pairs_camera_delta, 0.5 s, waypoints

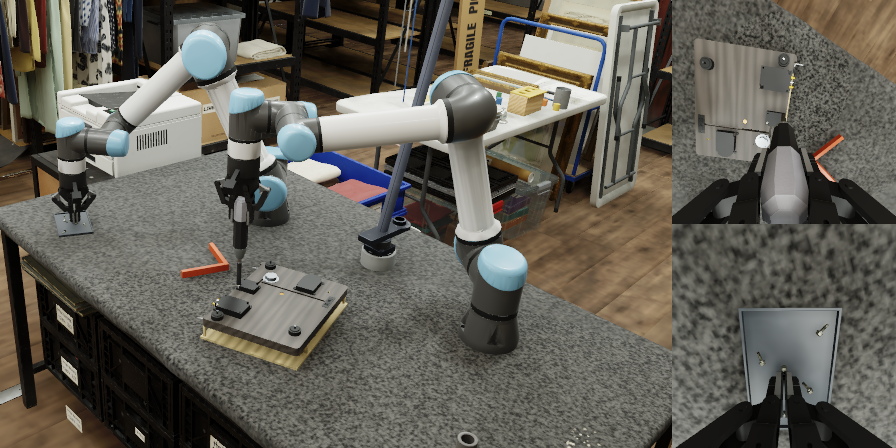R -773 -26 2157, -12 88 46, -91 10 -41, 2. L -225 -25 1728, -10 90 43, -97 -19 18, 32. Camera 1032, 9 -89 -44

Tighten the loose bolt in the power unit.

R: position x=+0 y=+2 z=+1 rotation rx=+0.2 ry=+0.1 rz=-0.1 grip=-2 | L: position x=+1 y=+2 z=+1 grip=-10
